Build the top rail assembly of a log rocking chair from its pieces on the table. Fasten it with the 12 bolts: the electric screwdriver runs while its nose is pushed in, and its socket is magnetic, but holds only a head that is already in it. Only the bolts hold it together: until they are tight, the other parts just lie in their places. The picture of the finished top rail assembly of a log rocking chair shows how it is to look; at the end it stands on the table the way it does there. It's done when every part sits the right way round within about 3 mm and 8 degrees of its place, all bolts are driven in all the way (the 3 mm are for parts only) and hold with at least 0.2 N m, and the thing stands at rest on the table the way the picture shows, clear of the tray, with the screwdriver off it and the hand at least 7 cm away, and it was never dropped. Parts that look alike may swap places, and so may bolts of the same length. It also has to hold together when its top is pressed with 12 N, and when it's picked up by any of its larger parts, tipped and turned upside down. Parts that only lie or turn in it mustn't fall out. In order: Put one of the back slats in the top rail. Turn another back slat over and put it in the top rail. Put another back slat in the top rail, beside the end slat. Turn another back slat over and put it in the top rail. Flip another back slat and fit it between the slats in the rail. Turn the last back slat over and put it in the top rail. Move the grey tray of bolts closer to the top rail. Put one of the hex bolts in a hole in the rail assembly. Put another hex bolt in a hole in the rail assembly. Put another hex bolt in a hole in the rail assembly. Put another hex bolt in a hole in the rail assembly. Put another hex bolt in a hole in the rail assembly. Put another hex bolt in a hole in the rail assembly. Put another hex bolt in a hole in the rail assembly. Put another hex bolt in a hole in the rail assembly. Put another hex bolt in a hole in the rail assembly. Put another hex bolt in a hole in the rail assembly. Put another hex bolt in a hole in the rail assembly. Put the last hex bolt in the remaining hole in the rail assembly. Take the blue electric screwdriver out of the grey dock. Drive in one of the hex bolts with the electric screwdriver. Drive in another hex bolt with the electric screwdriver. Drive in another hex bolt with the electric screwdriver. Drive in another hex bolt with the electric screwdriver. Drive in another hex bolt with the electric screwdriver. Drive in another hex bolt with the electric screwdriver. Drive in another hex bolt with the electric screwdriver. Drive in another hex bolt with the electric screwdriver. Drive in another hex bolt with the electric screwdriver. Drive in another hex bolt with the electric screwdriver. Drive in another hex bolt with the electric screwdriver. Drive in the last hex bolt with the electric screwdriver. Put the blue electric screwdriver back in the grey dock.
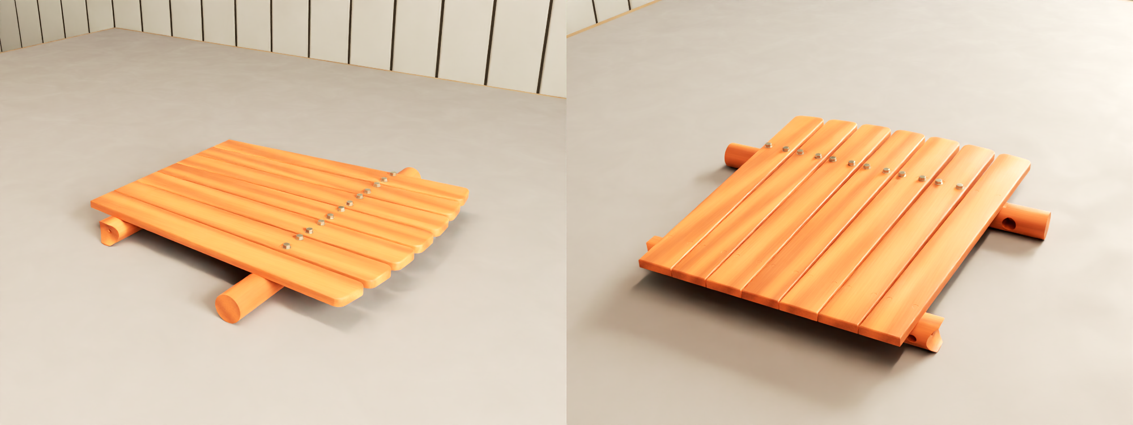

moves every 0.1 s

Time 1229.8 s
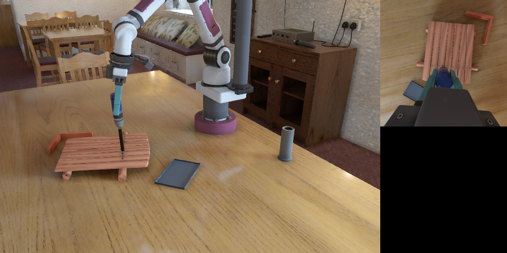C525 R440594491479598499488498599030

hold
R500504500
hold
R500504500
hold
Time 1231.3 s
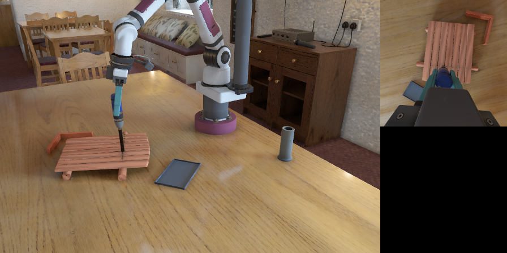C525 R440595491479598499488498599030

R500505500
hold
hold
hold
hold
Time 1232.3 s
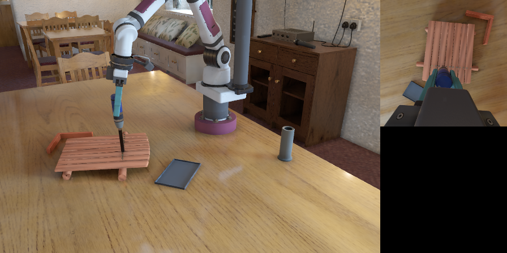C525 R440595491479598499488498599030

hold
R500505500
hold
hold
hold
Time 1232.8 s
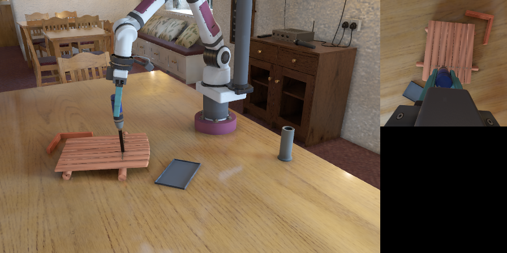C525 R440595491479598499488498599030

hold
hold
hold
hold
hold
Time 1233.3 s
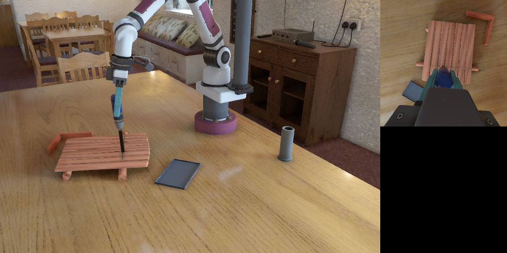C525 R440595491479598499487498599030

R499505500
hold
hold
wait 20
R500504500
R500502500
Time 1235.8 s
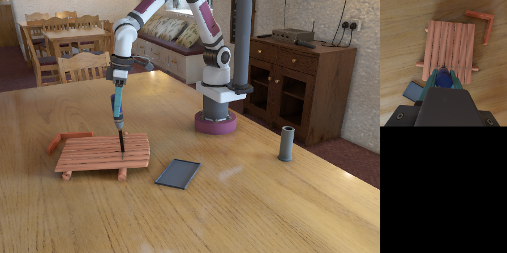C525 R440595491479598499488498599030

R500500500
R500498500
R500499496502501501500
R499501491506501501500
R500501485509500501500
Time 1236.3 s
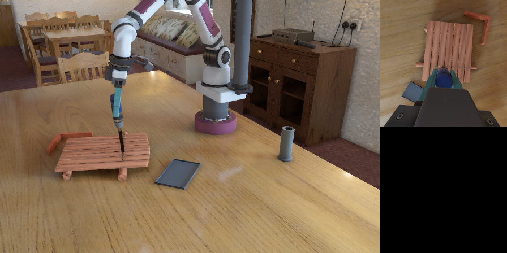C525 R440594489479598507489491599030

R501502481512499502500
R502503479513499503500
R501504480511499503500
R501504482509499503500
R500504485508499502500
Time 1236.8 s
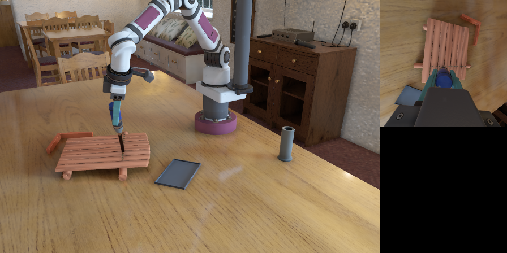C525 R441595478475591532490465593030

R500503487506499502500
R500502489504499502500
R500502491503499502500
R500502494503500501500
R500500497
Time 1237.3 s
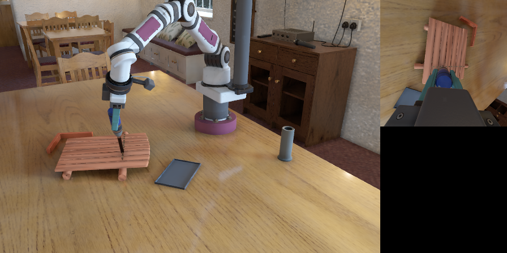C525 R442596474474588540490456589030

R500497499
R500494502498500500500
R499491504497500500500
R498490509493500499500
R497491515487500498500
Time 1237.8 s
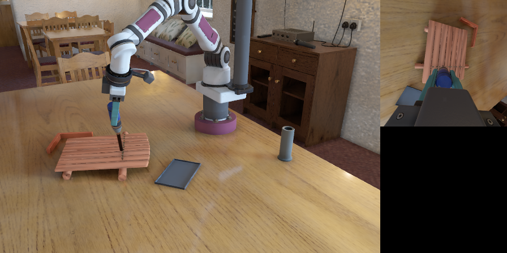C525 R441593477474591532489464593030

R496492520484500498500
R496492521483500498500
R496493522483500497500
R496496522483500497500
R496496517487501498500
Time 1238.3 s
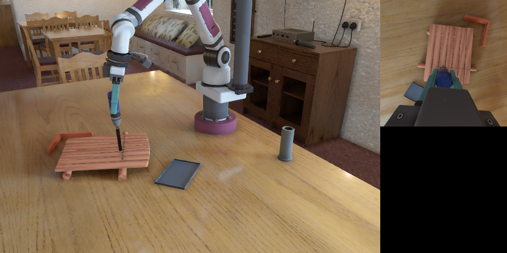C525 R438591489478598501488497599030

R498498508
R500498501
hold
R500499500
hold
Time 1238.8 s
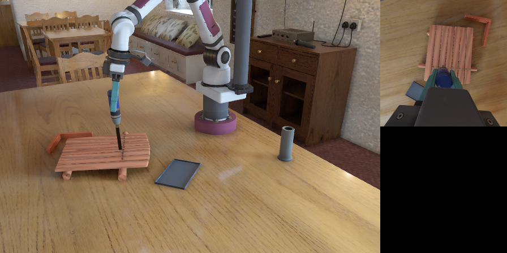C525 R438591490479598499489499599030

hold
hold
hold
hold
hold
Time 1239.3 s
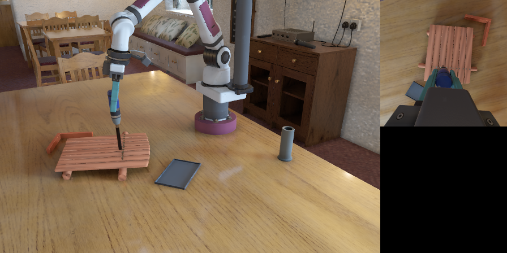C525 R438591490479598499489498599030

hold
hold
hold
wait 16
R501500498
R502500496
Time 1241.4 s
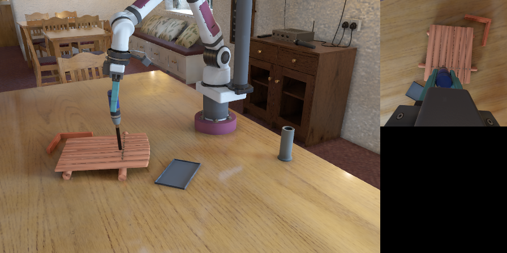C525 R438591490479598499489498599030

R503500495
R503500495
R503500495
R503500495
R503500495
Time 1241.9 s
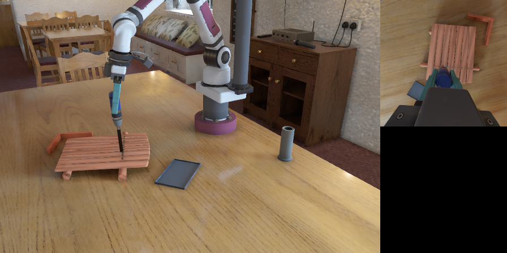C525 R440591487479598499489498599030

R502501497
R501502499
R500502500
R500502500
hold
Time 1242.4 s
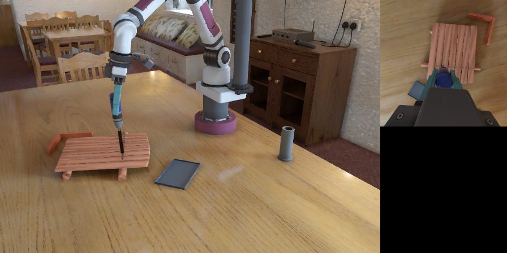C525 R440592486479598499489498599030

R500504500
R500505500
R500506501
R501507501
R501507500
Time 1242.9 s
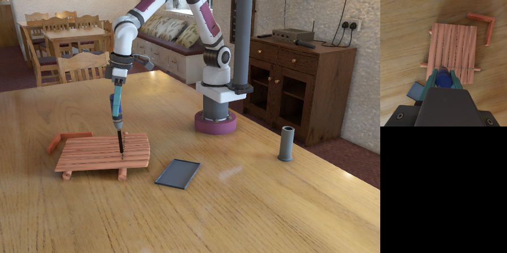C525 R440593487478598500489497599030

hold
R500507499
hold
hold
R501508499
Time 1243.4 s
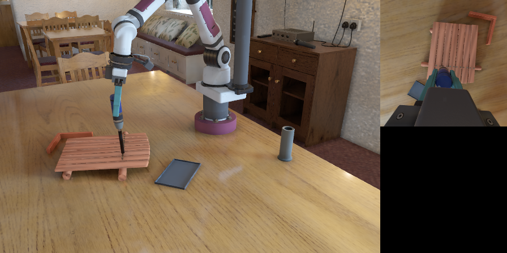C525 R440593486479598499489499599030

hold
R501508501
hold
hold
hold
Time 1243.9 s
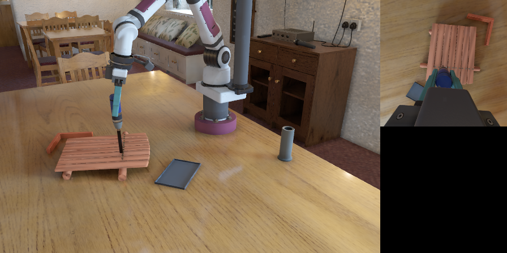C525 R440593487478597501489496599030

hold
hold
R498509502
R501509502
hold
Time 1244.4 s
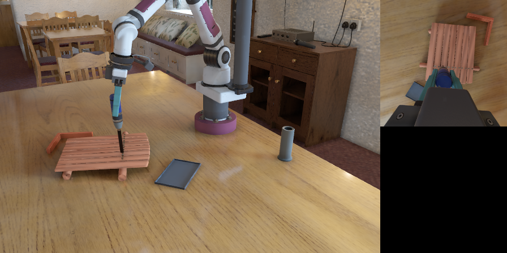C525 R441593487479598501489496599030

R501509498497500499500
hold
R502509502
hold
hold
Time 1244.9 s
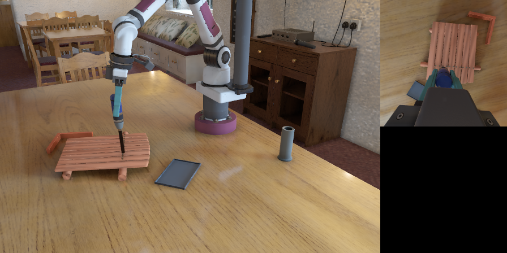C525 R441593486479598499489499599030

R499510500
hold
hold
R500499499498500500500
R498499500499500502500
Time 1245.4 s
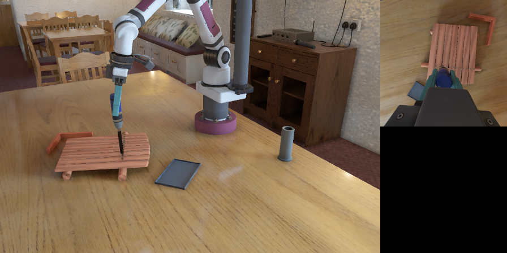C525 R440592486477597499489499599030

hold
hold
hold
hold
hold
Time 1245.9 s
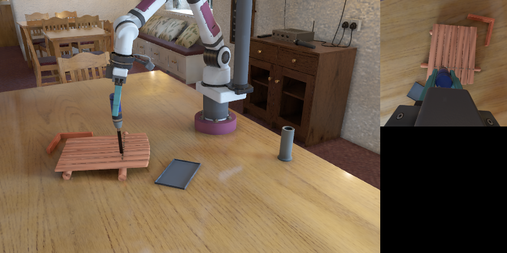C525 R440593486477597499489498599030

hold
hold
R501502500500500499500
R501503500499500498500
R501505501
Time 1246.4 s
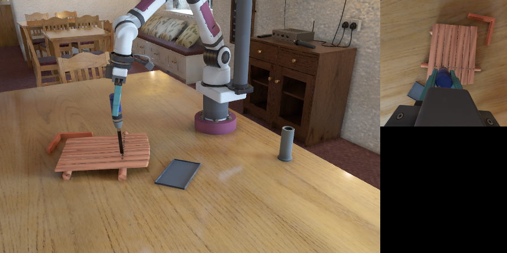C525 R440593486478597499489499599030

R501507501
R501507500
R501507500
R502507499
hold
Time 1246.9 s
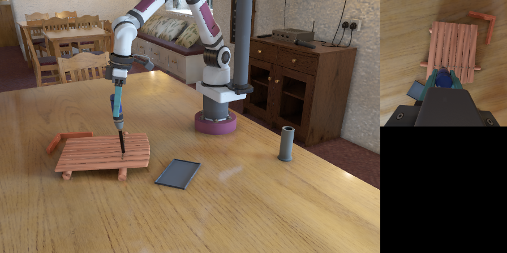C525 R441594486479598499489499599030

hold
R501507502
R503508501
hold
hold
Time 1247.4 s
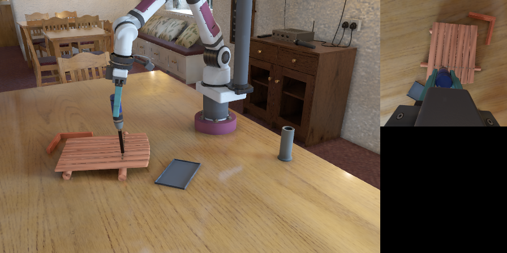C525 R441594486478598499489498599030

hold
hold
hold
R501506499
hold
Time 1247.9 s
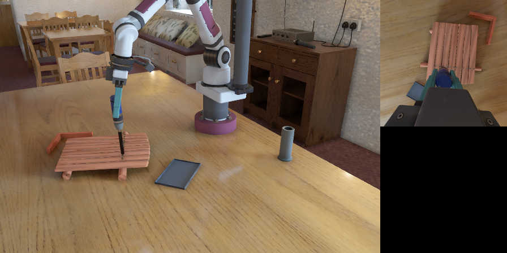C525 R441594486478598499489498599030

hold
hold
hold
R500506500
hold
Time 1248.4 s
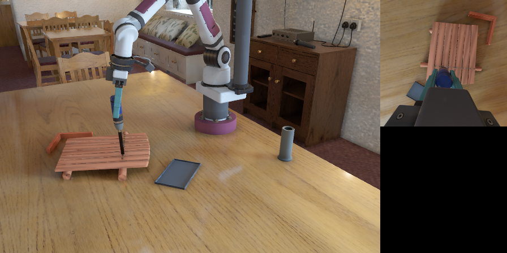C525 R441594486478598499489498599030

hold
hold
R500506500
hold
hold
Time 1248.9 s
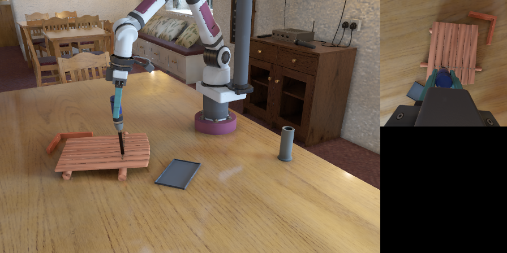C525 R441595487478598499489498599030

hold
R500506499
hold
R500506500
hold
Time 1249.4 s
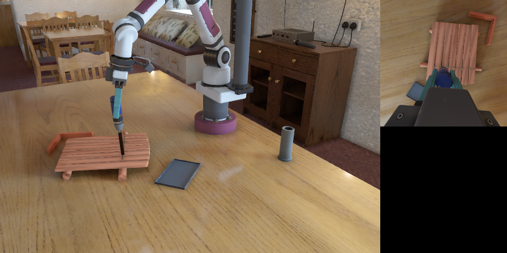C525 R441595486478598499489498599030

R500506500
hold
hold
R500506500
R500506499
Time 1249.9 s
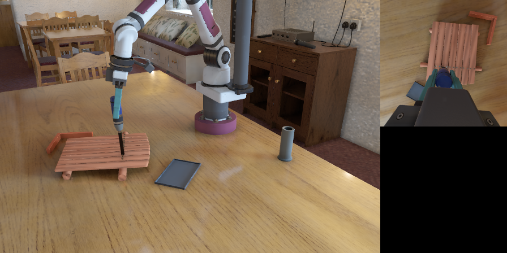C525 R441595486478598499489498599030

hold
R501507499
R501507500499500500500
hold
hold
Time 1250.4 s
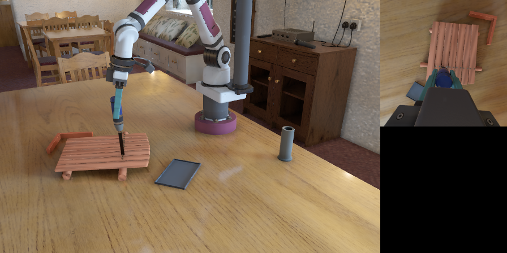C525 R441595486478598499489498599030

R500507499
hold
hold
R500507500
hold
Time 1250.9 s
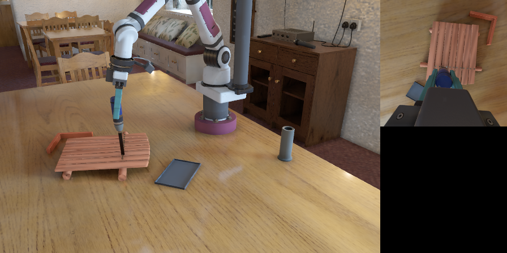C525 R441595486478598499488498599030

hold
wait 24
R500506500
R500504500
R500503500
R500501500
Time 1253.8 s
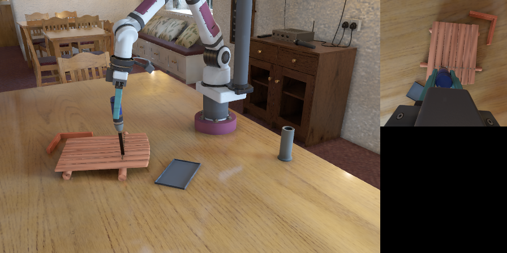C525 R441595486478598499489498599030

R500500496502500500500
R501501490506500501500
R502503485509500501500
R502504481512500501500
R502506479512500502500
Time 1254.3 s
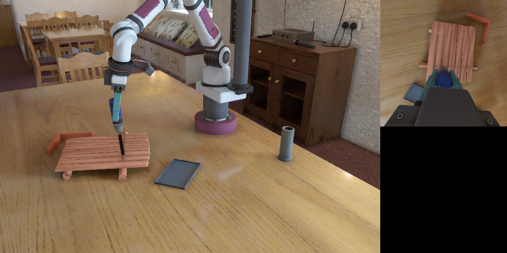C525 R441594480477596516489482598030

R502506480511499502500
R501506482509499502500
R500505484507499502500
R500505487505499501500
R499504489503499501500
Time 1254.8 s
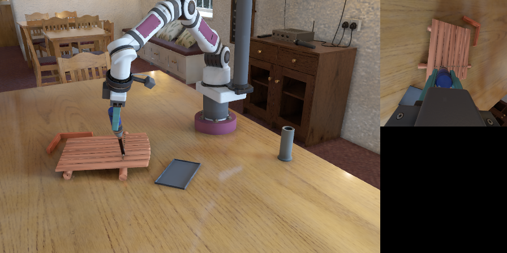C525 R442596472475589537490459591030

R500504490502499502500
R499503492500500501500
R499501496499500501500
R498499498
R498495500496499501500
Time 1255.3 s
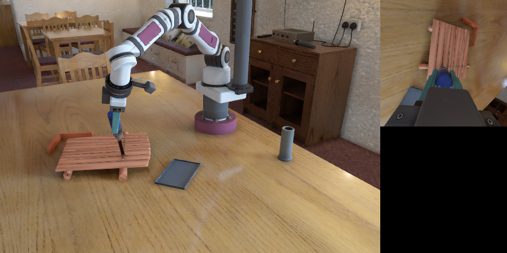C525 R442596469474587541491455589030

R499492503495499500500
R501490507494500499500
R501491511491500499500
R501492515489500498500
R501493516489500498500
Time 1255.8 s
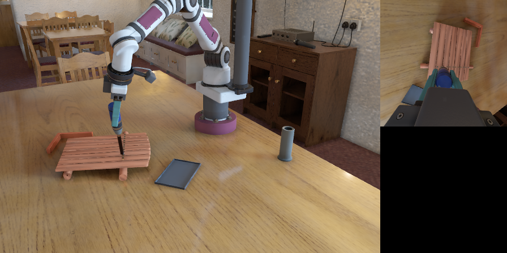C525 R442593474474593527489470595030

R501495517488500498500
R501495518487501498500
R501496520486501498500
R501496521486500498500
R501497516490500499500
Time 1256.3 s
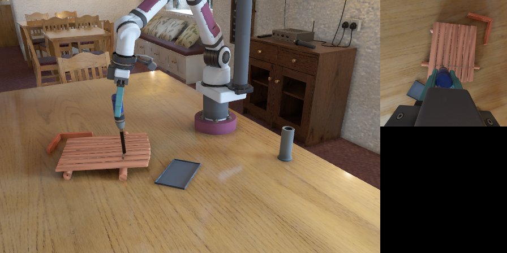C525 R443592485477597502489495599030

hold
hold
hold
hold
hold
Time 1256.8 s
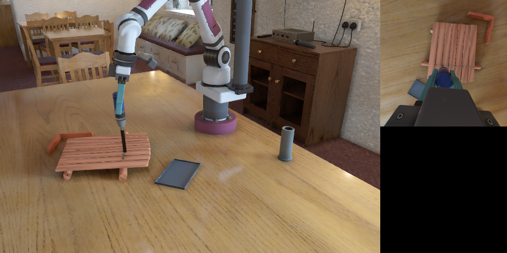C525 R443592487478597499489498599030

hold
hold
hold
hold
hold
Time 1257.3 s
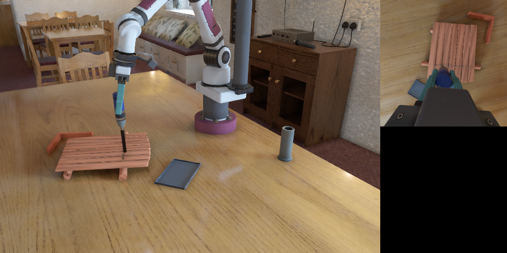C525 R443592487478597499489498599030

hold
hold
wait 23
R500499498
R499498496
R498498495499500500500
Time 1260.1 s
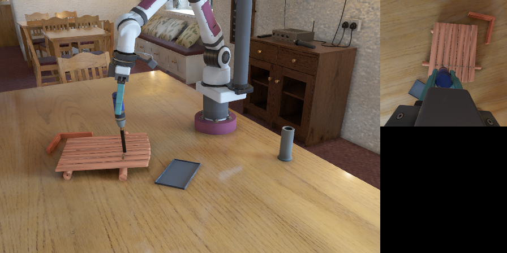C525 R443591486478598499489498599030

R497499495
R498500495
R499500494
R499500496
R499501499
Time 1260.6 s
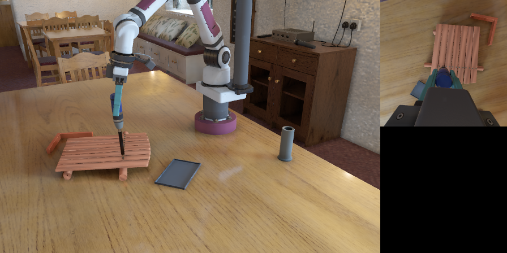C525 R442592483478597498489499599030

R500502500
R500502499
R500502499
R501503500
R501505500
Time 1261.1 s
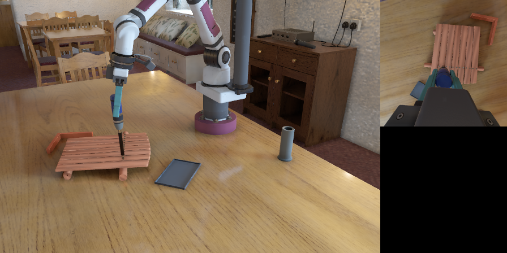C525 R442592483477597498489499599030

R500506500
R500507500
R501507500
R502507500
hold
